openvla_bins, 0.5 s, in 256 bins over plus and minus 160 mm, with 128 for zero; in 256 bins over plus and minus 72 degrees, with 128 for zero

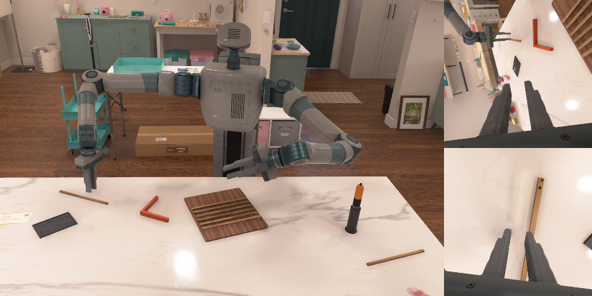R -585 179 1767, -6 92 38, -35 34 -87, 24. L 24 87 1430, -90 27 35, 39 86 34, 24. Base. Camera 1775, 3 -89 -45

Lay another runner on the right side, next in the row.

111 150 127 134 129 126 49 128 128 128 128 128 128 48 128 128 128
